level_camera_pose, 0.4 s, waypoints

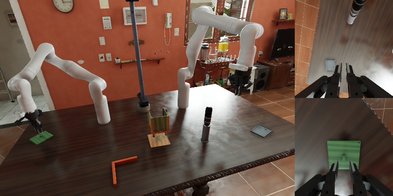R -744 594 846, 0 100 0, -85 0 52, 28. L 491 377 818, -1 100 1, -56 -1 83, 10. Camera 665, -2 43 90, 100 5 0
R314649462500600500415500552028 L623594454499600501444499583010

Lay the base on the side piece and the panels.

R314648462500600500415500552027 L653614457500600500413500549010
